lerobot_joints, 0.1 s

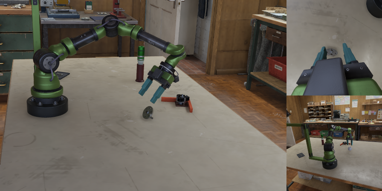R joints -16 62 -56 70 -20 118 66, 394 -152 97, -60 -16 -79, -53 81 24, 55. Camera -49 -1558 633, 27 90 -34, 96 -27 5
{"j1.pos": -16.0, "j2.pos": 62.3, "j3.pos": -56.1, "j4.pos": 70.1, "j5.pos": -19.7, "j6.pos": 118.3, "j7.pos": 66.0, "grip.pos": 58}

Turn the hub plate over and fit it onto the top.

{"j1.pos": -17.9, "j2.pos": 55.8, "j3.pos": -56.0, "j4.pos": 79.6, "j5.pos": -9.9, "j6.pos": 104.3, "j7.pos": 65.3, "grip.pos": 58}
